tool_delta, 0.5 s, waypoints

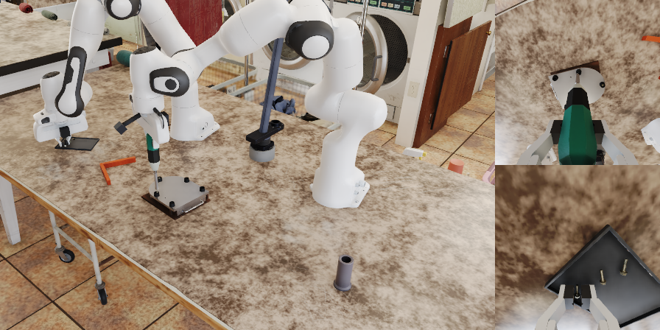R -717 906 1705, 0 100 0, 80 0 60, 8. L -279 684 1305, 0 100 0, -52 0 85, 33. Camera 924, 1 51 86, 100 -2 0

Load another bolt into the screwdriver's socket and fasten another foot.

R501499501500500500501 L500500499500500500467
